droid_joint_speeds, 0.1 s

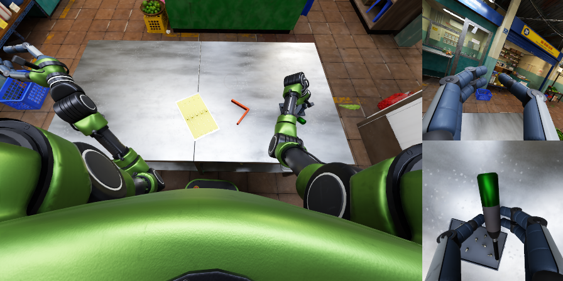R joints 14 28 68 -45 -85 -139, 565 -463 824, -38 -18 -91, -42 91 0, 23, tips 0 -21 145, 12 19 146, -12 19 146. L joints 41 2 137 11 -29 87, 434 611 1266, 24 95 22, 92 -29 28, 19, tips 0 19 145, 12 -18 146, -12 -17 146. Torso joints 597. Base. Camera 90 3 1577, 36 2 -93, 6 -100 0

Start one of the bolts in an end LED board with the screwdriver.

[-0.04, 0.07, -0.11, -0.01, 0.00, 0.06, 0.94, 0.000, 0.000, 0.000, 0.000, 0.000, 0.000, 0.000, 0.000, 0.000, 0.00, 0.00, 0.00, 0.00, 0.00, 0.00, 0.85, 0.000, 0.000, 0.000, 0.000, 0.000, 0.000, 0.000, 0.000, 0.000, 0.000, 0.000, 0.000, 0.00]
